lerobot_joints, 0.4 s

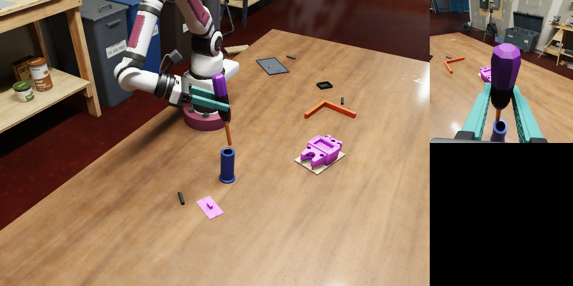R joints 87 30 112 15 113 -7, 202 -236 1010, 76 55 -35, 59 -80 2, 32. Camera 630 -968 1528, -42 68 -61, 85 53 0
{"j1.pos": 87.3, "j2.pos": 29.6, "j3.pos": 112.1, "j4.pos": 14.7, "j5.pos": 112.9, "j6.pos": -7.1, "grip.pos": 40}

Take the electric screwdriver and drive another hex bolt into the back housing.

{"j1.pos": 78.9, "j2.pos": 27.0, "j3.pos": 110.6, "j4.pos": 5.5, "j5.pos": 116.1, "j6.pos": -11.7, "grip.pos": 0}
